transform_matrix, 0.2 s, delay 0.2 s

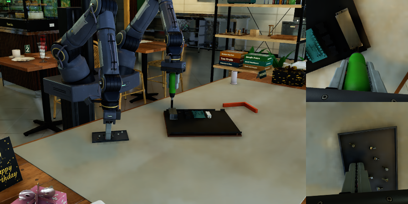R 451 -288 16, -6 -7 -100, -77 64 0, 2. L 454 127 149, 0 -1 -100, -96 -27 1, 31. Base. Camera 1395 -1073 546, -63 71 -30, 75 67 1
right matrix: -0.634 -0.771 -0.061 0.451 -0.768 0.636 -0.067 -0.288 0.091 0.004 -0.996 0.016; gripper: 0.002
left matrix: 0.274 -0.962 -0.003 0.454 -0.962 -0.274 -0.008 0.127 0.007 0.005 -1.000 0.149; gripper: 0.031
base: 0.000 0.000 0.000

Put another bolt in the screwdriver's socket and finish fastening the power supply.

right matrix: -0.633 -0.771 -0.061 0.451 -0.768 0.636 -0.068 -0.288 0.091 0.004 -0.996 0.015; gripper: 0.000
left matrix: 0.273 -0.962 -0.002 0.454 -0.962 -0.273 -0.008 0.127 0.008 0.004 -1.000 0.142; gripper: 0.000
